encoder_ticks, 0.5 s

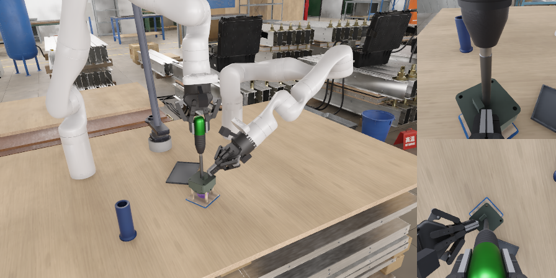R joints 42 27 -1 80 2 72 -59, 424 4 258, 2 -1 -100, -27 -96 0, 32. L joints -39 81 -74 117 46 21 51, 428 48 99, -5 -84 -54, -100 6 -1, 0. Camera 1184 -330 605, -82 39 -43, 45 89 -3
2531,2357,2036,2961,2067,2870,1373,32,1605,2965,1207,3384,2573,2284,2623,0

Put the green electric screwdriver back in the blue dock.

2531,2349,2036,2951,2067,2886,1373,0,1607,2964,1211,3384,2574,2284,2622,0
